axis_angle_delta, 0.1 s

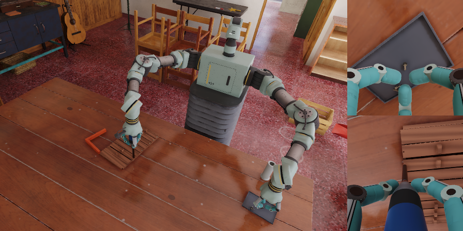R 635 -244 130, 0 -1 -100, -68 -73 1, 21, tips 0 -19 146, 17 8 146, -17 8 146. L 576 430 32, 1 0 -100, 24 97 0, 14, tips 0 15 132, 13 -7 133, -13 -8 133. Base. Camera 1289 244 997, -71 -30 -64, -45 89 8

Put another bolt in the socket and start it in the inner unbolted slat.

right position: 0.0 0.1 0.0; rotation: 0.00 0.00 1.00 17.0; gripper: 0.6; thumb: -0.1 1.9 -1.0; index: -3.0 -1.5 -2.1; middle: 2.8 -1.5 -2.1
left gripper: 1.4; thumb: 0.0 0.1 0.0; index: -0.1 0.0 0.0; middle: 0.0 0.0 0.0
base: 0.0 0.0 0.0
